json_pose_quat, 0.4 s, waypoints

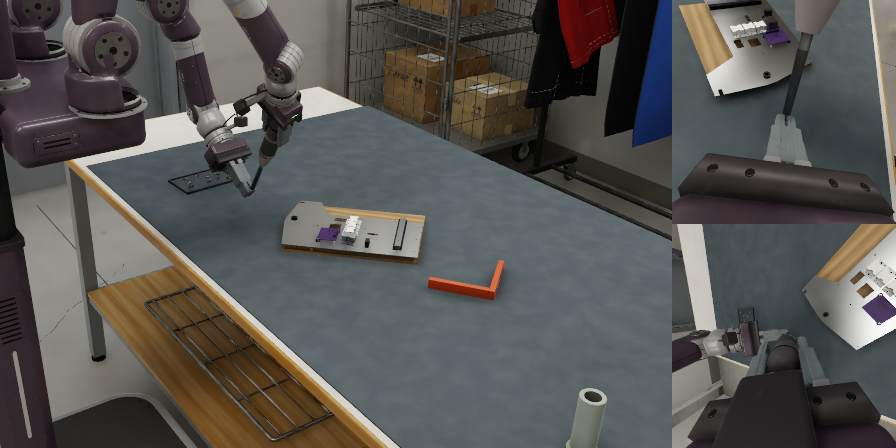R 457 -96 231, 23 50 -84, 18 -87 -47, 39. L 440 3 63, 9 -73 -68, -99 -13 1, 2. Base. Camera -422 -1491 845, 54 71 -45, 81 -59 2
{"right": {"position": [0.457, -0.096, 0.231], "rotation": [0.253, -0.956, -0.061, -0.136], "gripper": 0.039}, "left": {"position": [0.440, 0.003, 0.063], "rotation": [0.269, 0.689, -0.602, 0.300], "gripper": 0.002}, "base": [0.000, 0.000, 0.000]}

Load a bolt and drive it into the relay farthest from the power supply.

{"right": {"position": [0.456, -0.097, 0.233], "rotation": [0.254, -0.956, -0.060, -0.136], "gripper": 0.029}, "left": {"position": [0.440, 0.002, 0.065], "rotation": [0.272, 0.688, -0.601, 0.304], "gripper": 0.000}}
